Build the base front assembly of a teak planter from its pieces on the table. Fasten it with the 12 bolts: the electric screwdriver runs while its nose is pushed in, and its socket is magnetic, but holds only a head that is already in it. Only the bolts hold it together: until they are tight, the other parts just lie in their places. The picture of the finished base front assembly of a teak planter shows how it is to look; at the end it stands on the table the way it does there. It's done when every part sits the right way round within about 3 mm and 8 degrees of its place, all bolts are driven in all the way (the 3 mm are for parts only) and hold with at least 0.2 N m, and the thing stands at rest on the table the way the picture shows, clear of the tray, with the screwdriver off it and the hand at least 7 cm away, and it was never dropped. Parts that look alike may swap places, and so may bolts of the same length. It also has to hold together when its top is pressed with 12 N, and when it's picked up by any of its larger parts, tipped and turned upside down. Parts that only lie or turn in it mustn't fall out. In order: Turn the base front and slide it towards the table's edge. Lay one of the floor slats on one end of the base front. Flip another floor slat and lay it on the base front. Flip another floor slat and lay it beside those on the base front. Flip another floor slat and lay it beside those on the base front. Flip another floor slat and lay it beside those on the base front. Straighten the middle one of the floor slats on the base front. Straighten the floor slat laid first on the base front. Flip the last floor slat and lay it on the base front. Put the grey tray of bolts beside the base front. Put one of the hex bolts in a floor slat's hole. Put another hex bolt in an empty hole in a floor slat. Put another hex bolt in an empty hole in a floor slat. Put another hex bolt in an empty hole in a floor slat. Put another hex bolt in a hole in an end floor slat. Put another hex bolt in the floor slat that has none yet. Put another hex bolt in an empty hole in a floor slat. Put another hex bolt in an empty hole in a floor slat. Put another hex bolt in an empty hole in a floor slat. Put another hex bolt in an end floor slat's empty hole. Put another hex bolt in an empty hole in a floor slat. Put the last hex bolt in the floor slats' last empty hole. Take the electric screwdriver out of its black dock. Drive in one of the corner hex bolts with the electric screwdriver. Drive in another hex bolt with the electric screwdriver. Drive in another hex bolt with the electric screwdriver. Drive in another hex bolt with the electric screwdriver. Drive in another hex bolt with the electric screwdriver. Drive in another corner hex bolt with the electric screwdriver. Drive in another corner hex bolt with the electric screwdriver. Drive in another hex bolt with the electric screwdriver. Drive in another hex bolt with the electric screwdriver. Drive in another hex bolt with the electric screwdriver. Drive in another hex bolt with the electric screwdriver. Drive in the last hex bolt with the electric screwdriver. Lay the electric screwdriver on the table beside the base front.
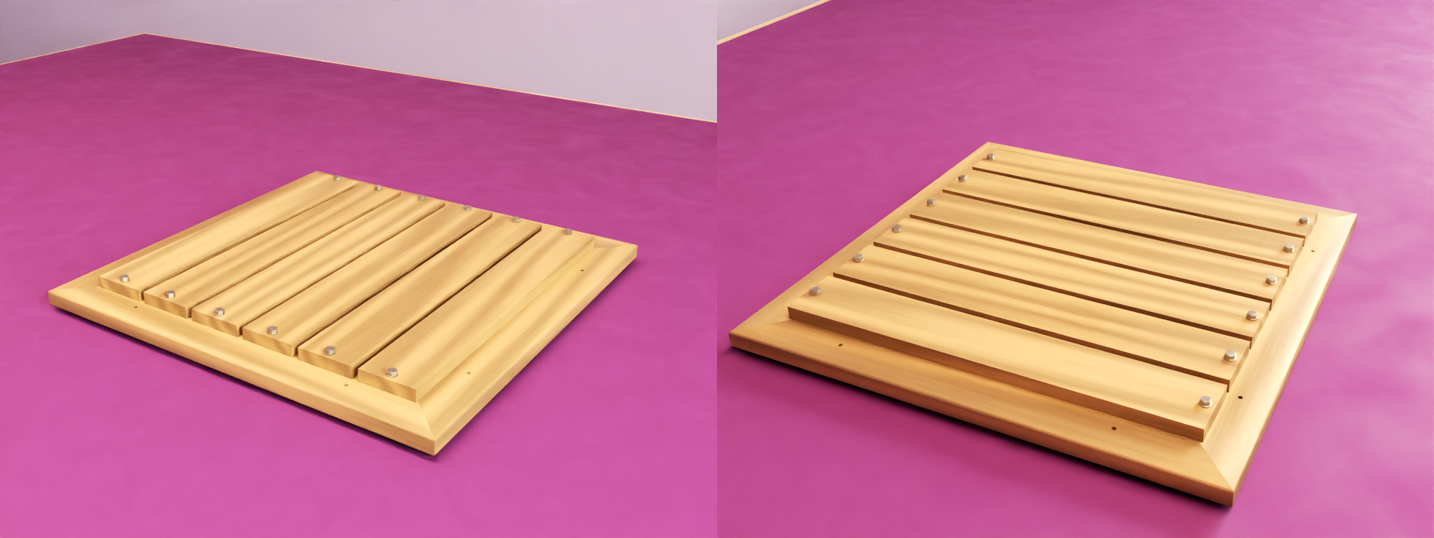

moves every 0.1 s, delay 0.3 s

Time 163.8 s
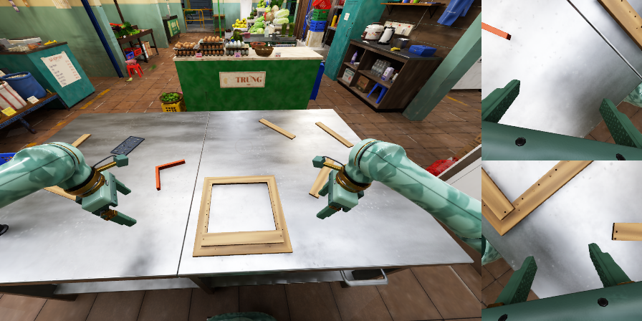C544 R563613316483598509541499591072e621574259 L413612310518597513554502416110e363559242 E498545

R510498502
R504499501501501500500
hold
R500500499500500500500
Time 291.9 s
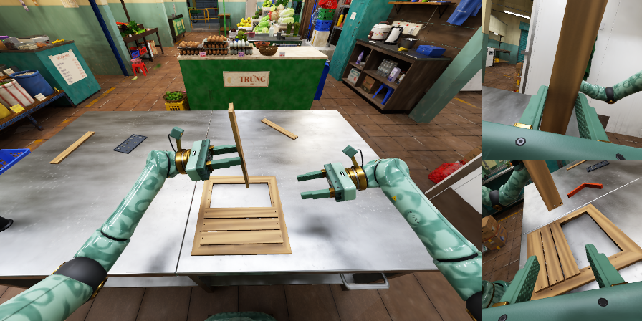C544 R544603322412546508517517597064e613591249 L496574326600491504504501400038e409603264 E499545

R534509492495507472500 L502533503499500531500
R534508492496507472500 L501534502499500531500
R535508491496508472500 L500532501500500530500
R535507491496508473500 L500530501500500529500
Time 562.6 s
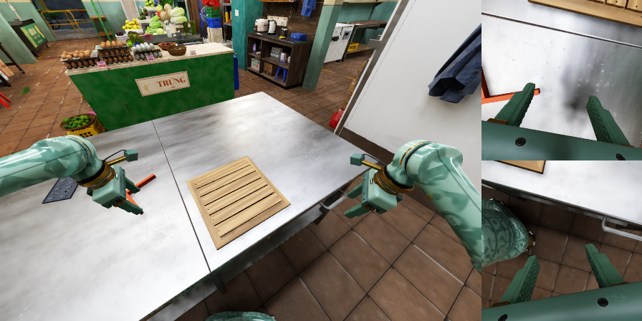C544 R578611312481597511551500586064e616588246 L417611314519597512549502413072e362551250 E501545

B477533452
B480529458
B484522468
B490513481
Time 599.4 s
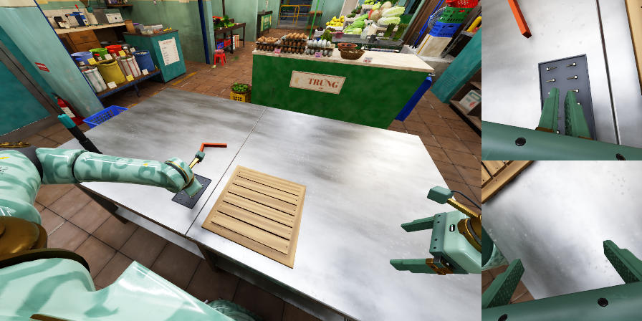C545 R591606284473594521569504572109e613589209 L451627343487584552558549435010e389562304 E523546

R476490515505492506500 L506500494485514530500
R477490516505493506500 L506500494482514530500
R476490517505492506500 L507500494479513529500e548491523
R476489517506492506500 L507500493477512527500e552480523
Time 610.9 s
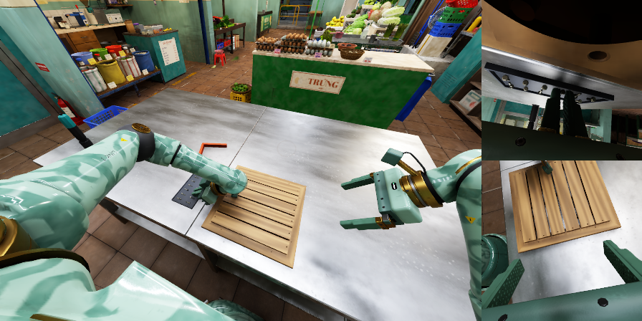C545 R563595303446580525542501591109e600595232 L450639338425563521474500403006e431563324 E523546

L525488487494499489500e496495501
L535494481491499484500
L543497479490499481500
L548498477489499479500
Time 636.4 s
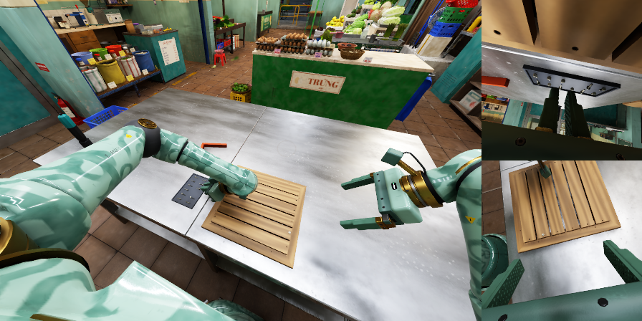C545 R563595303446580525542501591109e600595232 L459634340430563534456500410010e435562324 E523546

L489507504
L494504502
L497502501
L498501500
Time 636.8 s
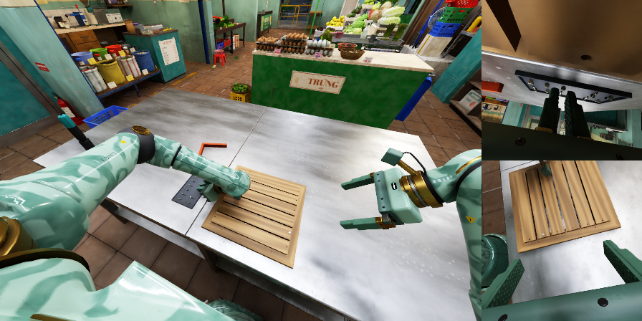C545 R563595303446580525542501591109e600595232 L454639343430563534456500410010e430566322 E523546

L499500500
hold
L500500500500500499490
hold
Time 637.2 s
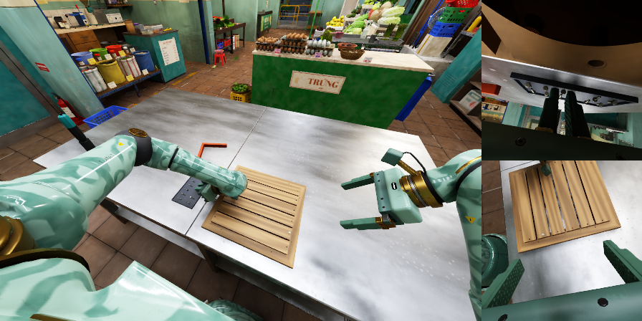C545 R563595303446580525542501591109e600595232 L452639344430563535456500410010e429566322 E523546

hold
hold
hold
hold
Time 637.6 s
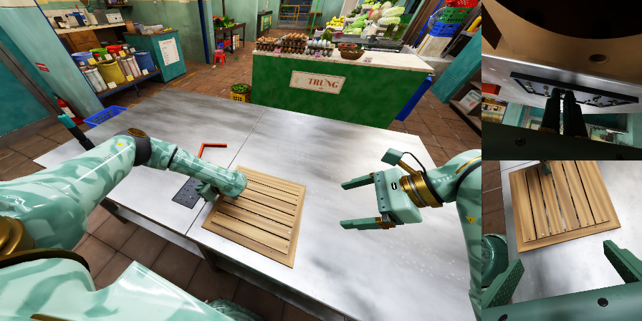C545 R563595303446580525542501591109e600595232 L452639344431563534456501410006e429566322 E523546

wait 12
L500499499
L500495499
L502489498
L505483497499500499500
L513482495498500496500
L524486490496500490500
L535491485493500484500e499499500
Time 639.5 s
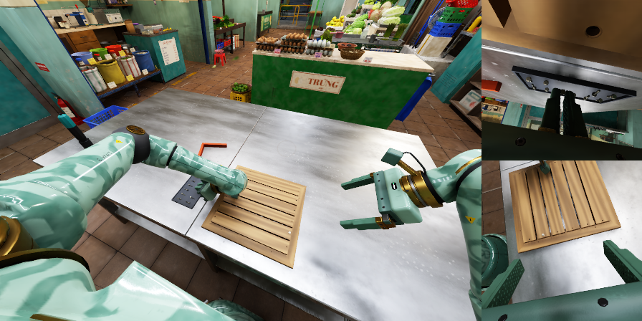C545 R563595303446580525542501591109e600595232 L454635343431564534455500410006e429563323 E523546

L543495482491499481500
L547497480491499479500
L549499478490500477500
L551499478490500476500e501516496
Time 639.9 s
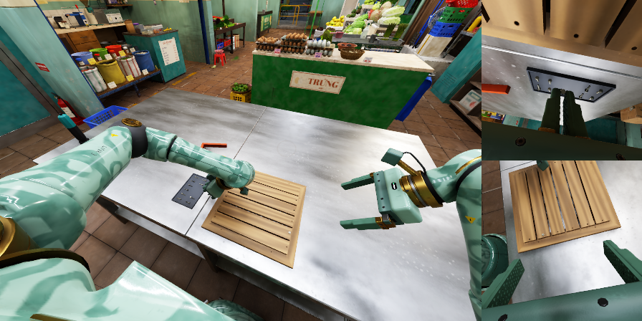C545 R563595303446580525542501591109e600595232 L468631338446579528456502410006e430561324 E523546

L553499479489499476500
L553498479489499476500
R500499500 L551498480490499477500
L550498479490500477500
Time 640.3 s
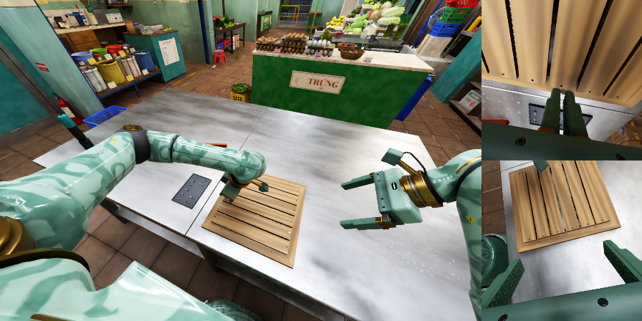C545 R563595303446580525542501591109e600595232 L489630329475596515458503409006e431566322 E523546

L551497478490500477500
L551496478490499477500
L551496479490499477500
L549496481490499477500e508526485
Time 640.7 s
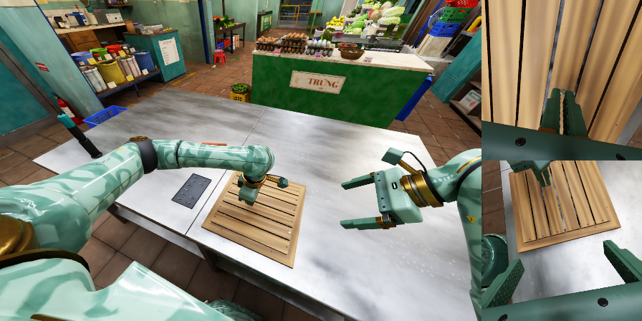C545 R563595303446580525542501591109e600595232 L511629320507600500460503409006e434573320 E523546

L547497482490499478500
L540499484491499482500
L527505488494500487500
L514509493497500493500
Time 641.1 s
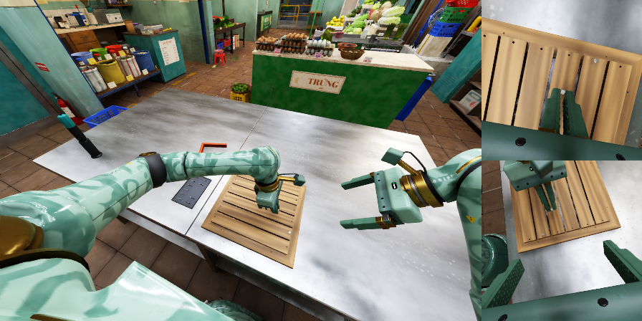C545 R563595303446580525542501591109e600595232 L532627312538592486462502408006e439583315 E523546

L505510497
L501507499500499499500
hold
L499501500
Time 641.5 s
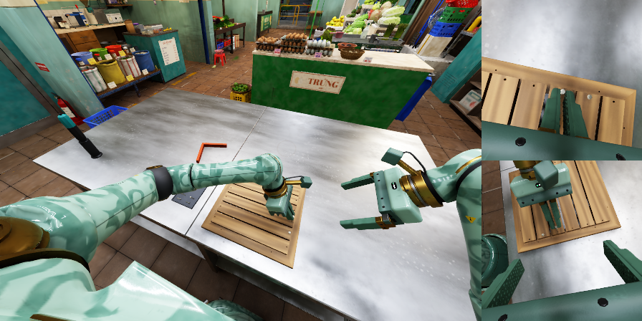C545 R563595303446580525542501591109e600595232 L540629309549585481462501408006e441588311 E523546

hold
hold
hold
hold
hold
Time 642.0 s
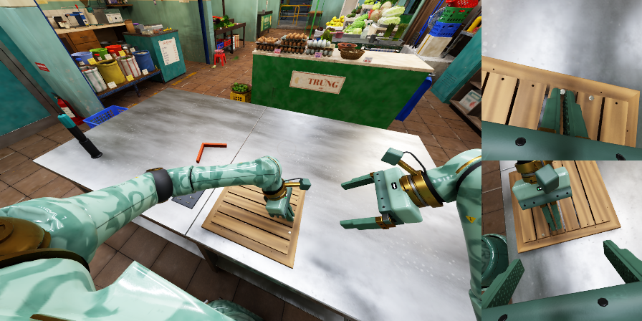C545 R563595303446580525542501591109e600595232 L539631309549585482463501407006e440589310 E523546

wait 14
L500500499
hold
L500501498
L500501498
L500501498
L500501499
L500502499
hold
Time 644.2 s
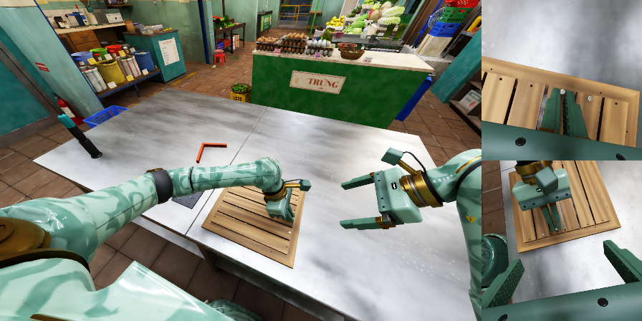C545 R563595303446580525542501591109e600595232 L540631308549585482463501407006e440589310 E523546

L500501500
hold
L499501500
L499501500
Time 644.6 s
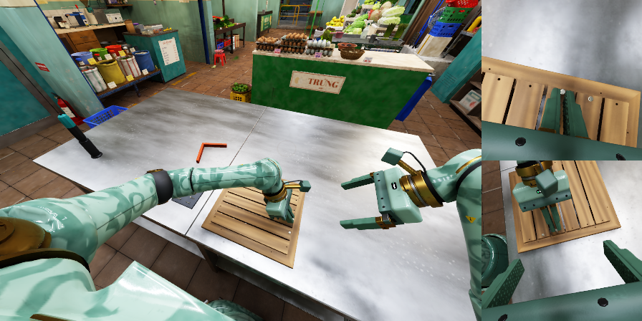C545 R563595303446580525542501591109e600595232 L540632308549585482462501407006e441590310 E523546

L499501500
L499502500
L499503500
hold
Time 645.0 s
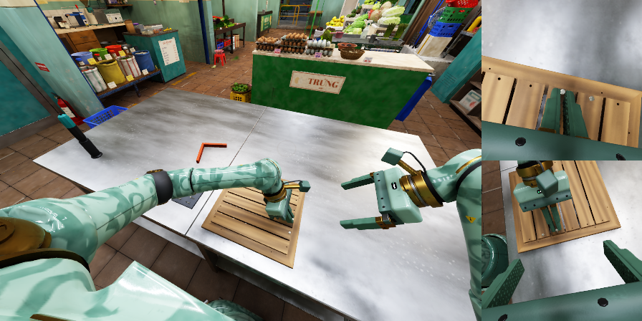C545 R563595303446580525542501591109e600595232 L540632308549585482463502407006e440590310 E523546

hold
hold
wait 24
L499500499500500500515
L499500499500500500504
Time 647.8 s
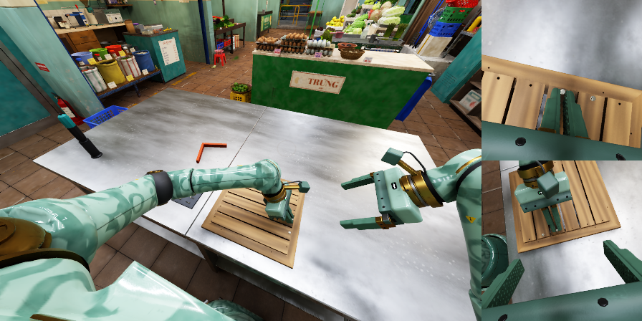C545 R563595303446580525542501591109e600595232 L540633309549585482463502407006e440590309 E523546

L500499500
L500495500
L500491499
L499487499
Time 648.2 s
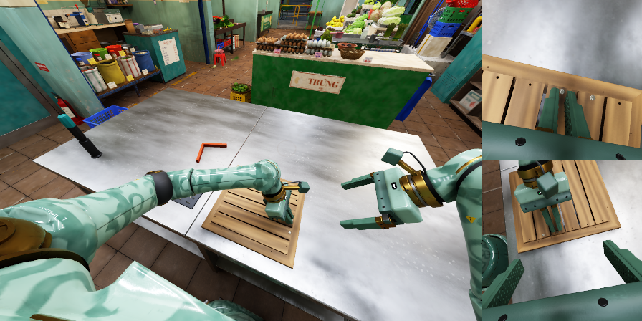C545 R563595303446580525542501591109e600595232 L539633308549585482463501407010e440590309 E523546

L496485502501500502500
L486487507503500507500
L474492513505500513500
L462498519507500519500
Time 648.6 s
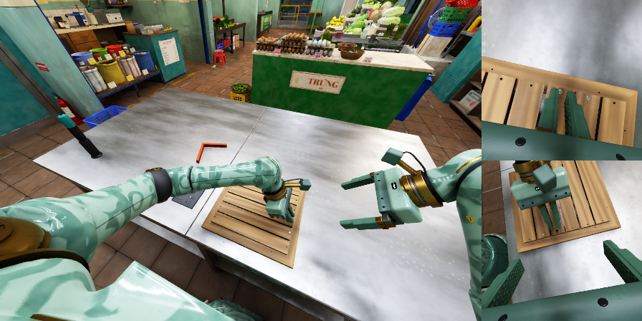C545 R563595303446580525542501591109e600595232 L539629308549585482463502407010e440589310 E523546

L453502523509500524500
L449503524510500526500
L449503524510500526500
L449502524510500526500
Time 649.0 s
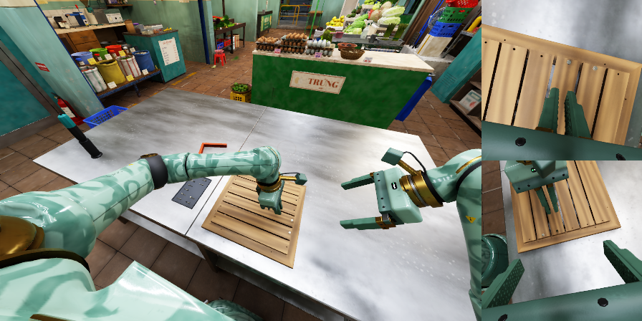C545 R563595303446580525542501591109e600595232 L524627316525596491462501407010e438578318 E523546

L448502525510500527500e501479509
L451501525510500526500
L452501525510500526500
L451500526511499527500
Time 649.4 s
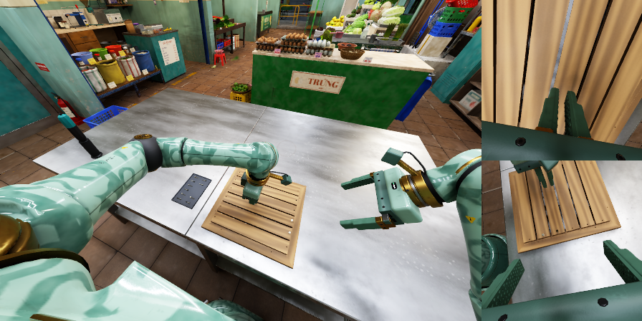C545 R563595303446580525542501591109e600595232 L502629326489599505462501407010e436568322 E523546

L449500528511499528500
L449498527511500527500
L451498524511500526500e505491502
L460502519509500521500
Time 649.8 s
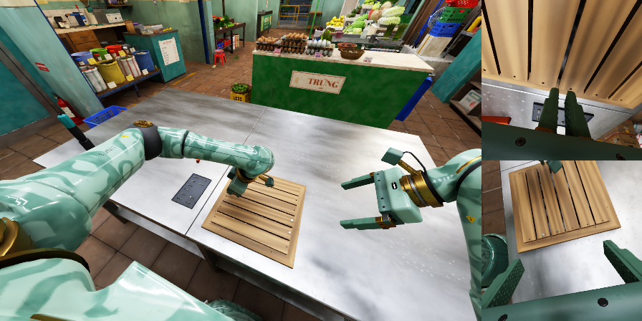C545 R563595303446580525542501591109e600595232 L482629337453586519463500407010e438561325 E523546

L472506513506500515500
L484508506504500509500
L493508502
L498505500
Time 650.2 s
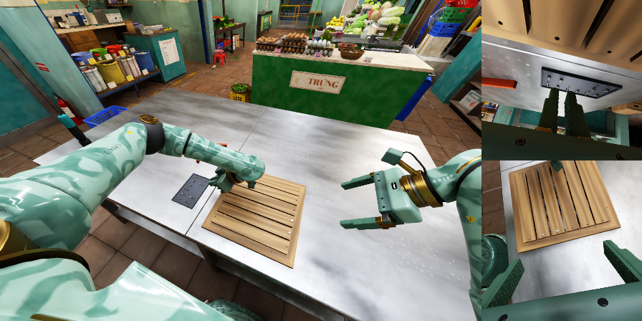C545 R563595303446580525542501591109e600595232 L466630345431567528463500407010e439559325 E523546

hold
hold
hold
hold
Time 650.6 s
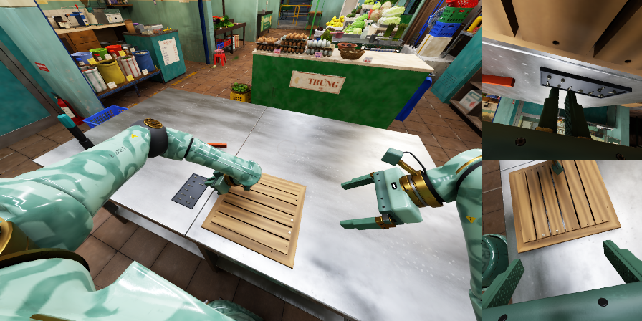C545 R563595303446580525542501591109e600595232 L463633346428563529463501407010e440561325 E523546

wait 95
L499500500
L496502501500499500500
L492506502
L487509504500498500500
L485511506
L486510506500499500500
L489508504
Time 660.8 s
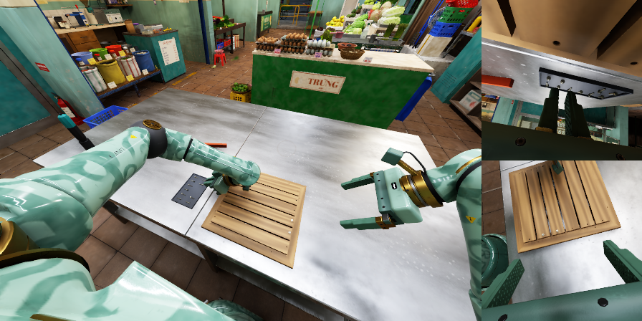C545 R563595303446580525542501591109e600595232 L460635347428563528464500407010e438563324 E523546

L494505502
L497503501
hold
hold
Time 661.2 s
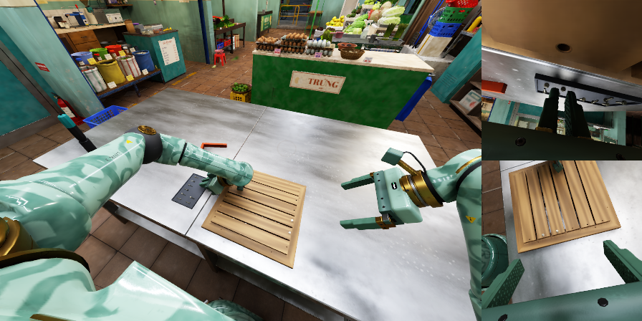C545 R563595303446580525542501591109e600595232 L456638349427563527465500406010e435565323 E523546

hold
L500499499500500500490
hold
hold
hold
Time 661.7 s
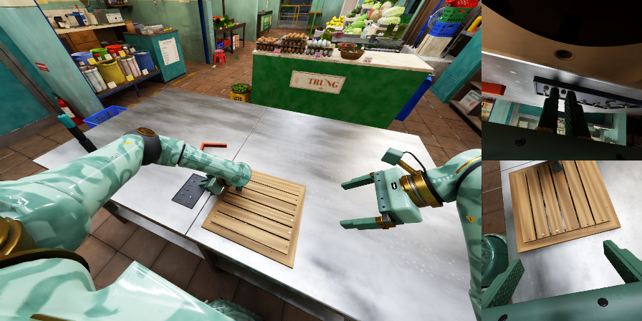C545 R563595303446580525542501591109e600595232 L455639349427563527465500406010e434566323 E523546

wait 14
L500496499
L501491499
L503485499500500498500
L508483498498499496500
L520487494496499491500e498494502
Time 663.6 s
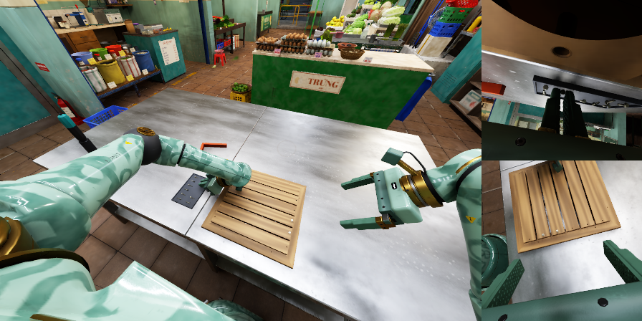C545 R563595303446580525542501591109e600595232 L455638349427563527465500406006e434565323 E523546

L533493490493500486500
L541496486492501482500
L546496484491500479500
L550497480491500477500
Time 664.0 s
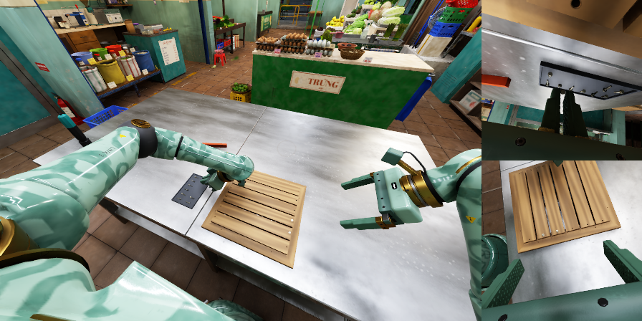C545 R563595303446580525542501591109e600595232 L461632347434571524466500406006e433562324 E523546

L552497479490501476500
L555497478490501476500
L555497478490500476500e506516495
L553497480491500477500
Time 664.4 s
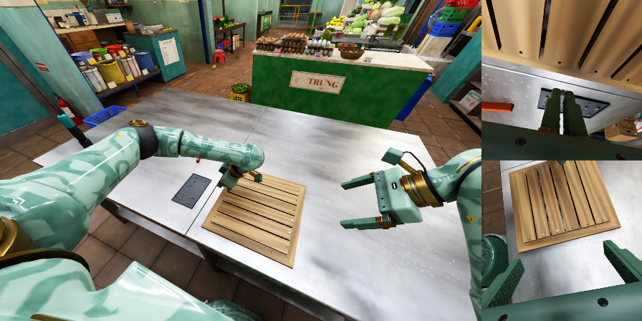C545 R563595303446580525542501591109e600595232 L482631340458590514465499406006e435563324 E523546

L551497482492501477500
L552496481492501476500
L553496481491500476500
L552495482491500476500
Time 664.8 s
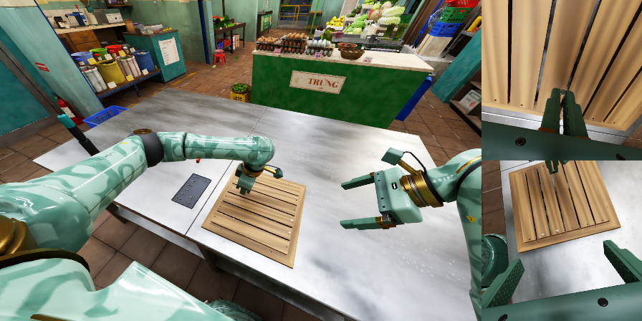C545 R563595303446580525542501591109e600595232 L505629332491600502464498407006e438569322 E523546

L550494484492501477500
L548495484493500478500
L545498484493500480500
L532504489495500485500
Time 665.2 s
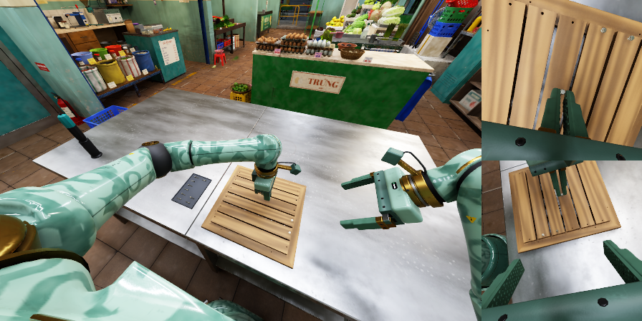C545 R563595303446580525542501591109e600595232 L527627324524597489462499407006e442577318 E523546

L518509494497500491500
L507511496
L502509498
L500505499
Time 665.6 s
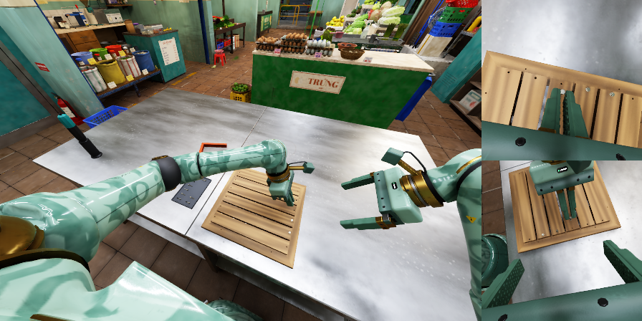C545 R563595303446580525542501591109e600595232 L543627320546587481462500408006e446584314 E523546

hold
hold
hold
hold
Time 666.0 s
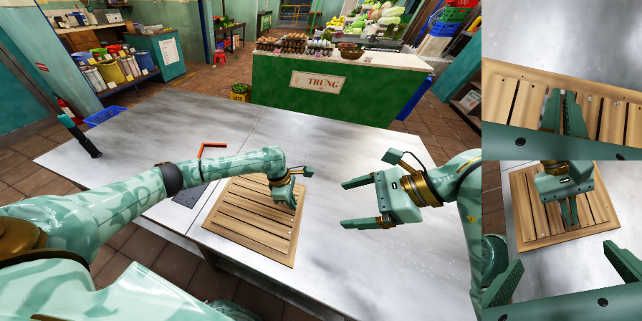C545 R563595303446580525542501591109e600595232 L544630319548586481462500407006e447586313 E523546

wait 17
L500500499
hold
L500501499
L501502500
L501503500
L500502499
L499502499
hold
